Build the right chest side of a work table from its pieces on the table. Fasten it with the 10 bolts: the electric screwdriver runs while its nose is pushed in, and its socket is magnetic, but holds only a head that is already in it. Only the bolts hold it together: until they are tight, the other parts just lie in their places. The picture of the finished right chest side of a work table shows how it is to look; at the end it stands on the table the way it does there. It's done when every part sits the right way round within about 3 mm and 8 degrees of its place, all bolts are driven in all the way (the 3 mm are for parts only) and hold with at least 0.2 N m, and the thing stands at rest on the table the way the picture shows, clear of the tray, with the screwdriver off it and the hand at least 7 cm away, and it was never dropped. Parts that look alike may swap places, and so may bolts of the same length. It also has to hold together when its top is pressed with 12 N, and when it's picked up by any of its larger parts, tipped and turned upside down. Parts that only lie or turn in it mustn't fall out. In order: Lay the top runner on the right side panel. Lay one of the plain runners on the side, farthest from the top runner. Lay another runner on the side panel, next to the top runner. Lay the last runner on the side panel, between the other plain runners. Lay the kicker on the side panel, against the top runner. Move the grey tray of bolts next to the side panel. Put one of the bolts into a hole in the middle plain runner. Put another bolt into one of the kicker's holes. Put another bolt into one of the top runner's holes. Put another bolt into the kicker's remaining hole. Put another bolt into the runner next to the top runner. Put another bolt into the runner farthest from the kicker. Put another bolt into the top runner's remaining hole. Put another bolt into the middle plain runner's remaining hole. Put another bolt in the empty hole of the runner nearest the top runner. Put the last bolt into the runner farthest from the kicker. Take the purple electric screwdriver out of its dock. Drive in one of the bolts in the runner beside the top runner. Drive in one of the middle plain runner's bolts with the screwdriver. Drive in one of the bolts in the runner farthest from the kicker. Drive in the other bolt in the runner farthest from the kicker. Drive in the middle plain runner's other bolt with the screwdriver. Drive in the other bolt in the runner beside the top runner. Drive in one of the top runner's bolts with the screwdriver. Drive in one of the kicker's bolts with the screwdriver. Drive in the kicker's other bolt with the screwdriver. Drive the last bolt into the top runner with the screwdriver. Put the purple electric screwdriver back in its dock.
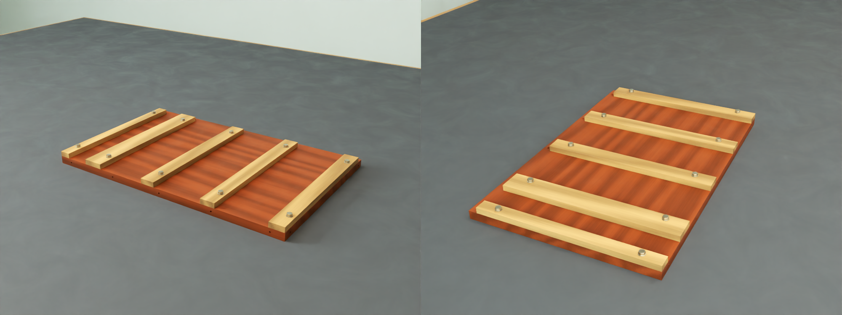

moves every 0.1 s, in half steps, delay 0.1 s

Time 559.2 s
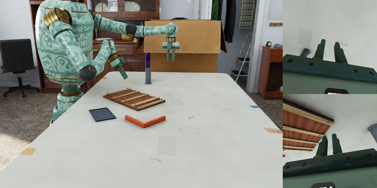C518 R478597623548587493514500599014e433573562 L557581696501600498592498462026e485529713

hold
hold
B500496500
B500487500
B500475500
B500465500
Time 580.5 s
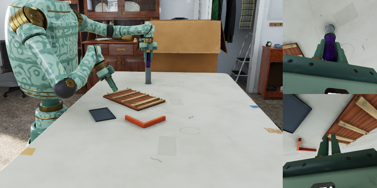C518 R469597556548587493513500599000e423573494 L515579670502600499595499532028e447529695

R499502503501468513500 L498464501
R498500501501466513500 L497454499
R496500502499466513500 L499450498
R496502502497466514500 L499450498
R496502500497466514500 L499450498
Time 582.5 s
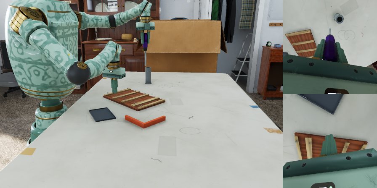C518 R468599555501600502410500543000e440557489 L510546654502600499595498532028e453513693

R500500496486466503500e511490517 L483502453
R500500496488466503500 L483504453500498500500
R500500494487466501500 L483502453
R500500496486466502500 L485502452500498500500
R502500495486466502500 L486502454498498501500e517506482
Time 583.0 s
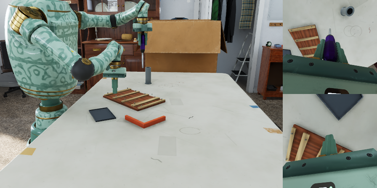C518 R468599553500600490401501511000e444554493 L505547641502600500594498533028e456513690

R503500497487466499500 L485504457498496501500
R503498497488466496500e516482508 L484506455
R503498497488466496500 L486506454500498500500
R505498496488466496500e514482507 L486504454500498500500
R505498496488466496500e516478507 L486504454500498500500
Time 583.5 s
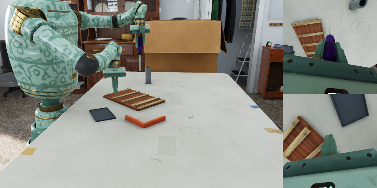C518 R470599552506597478402501479000e448550496 L502549629502600499593499535028e460514685

R503498497487466494500 L484502455500498500500
R503500497487466494500 L484502455500496500500
R506498498489468494500e503494503 L484504455
R504498498491468493500e507488501 L486504454500498500500
R506500498490466491500 L486506454500498500500
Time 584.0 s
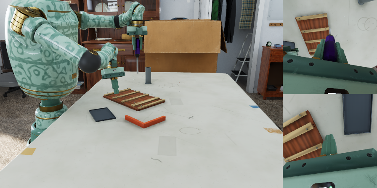C518 R471599552518594471414501449000e450547497 L497550617502600500592499538028e465513679

R506500498490466491500 L484506455
R506500500490466491500 L483504453497498499500
R504500500492466490500 L481504454497496499500
R504498500492466490500 L481506454500496500500
R504498500493466488500 L483504453e517504463
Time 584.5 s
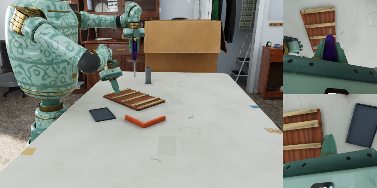C518 R473599552535589471435501424000e449548496 L493552604502600499592498540028e470514671

R505498502493466488500 L484504455500498500500
R505498502493466488500 L484506455
R506498504495466487500 L484506455500498500500
R505500502497466486500 L484506455500496500500
R505498502497466488500e488504470 L484504455
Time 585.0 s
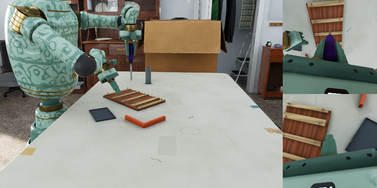C518 R475598553553582479463501407000e446550492 L489555592502600500591498542028e474514660

R504498505497464488500 L484504455500498500500
R504498505498464486500 L484504455
R503498503500466485500 L484504455498498501500
R502498504501466487500 L486504454498496501500e508510460
R502498506501466487500 L486508456
